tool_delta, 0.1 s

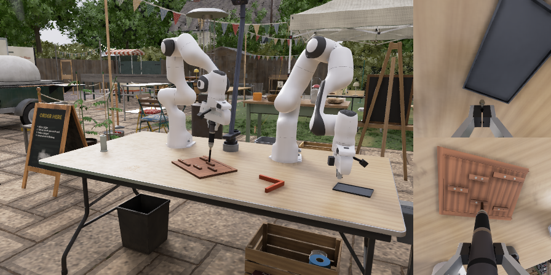R 33 294 1604, -11 99 8, -66 -13 74, 30. L 585 459 1319, -4 100 1, -20 1 -98, 2. Camera 511, 0 21 98, 100 0 0

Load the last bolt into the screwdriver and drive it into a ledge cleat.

R501464504481498500470 L459495493508485471498
